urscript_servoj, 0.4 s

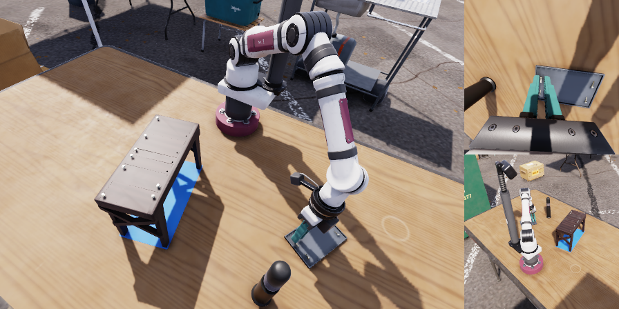R joints -51 54 78 -25 54 -18, 337 363 34, 13 -6 -99, -88 46 -14, 10. Camera 645 293 619, -59 -28 -76, -49 87 7
servoj([-0.8892, 0.9449, 1.3694, -0.4373, 0.9406, -0.3138])
rq_move(223)

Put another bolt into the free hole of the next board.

servoj([-0.8859, 0.9551, 1.3661, -0.4338, 0.9295, -0.3265])
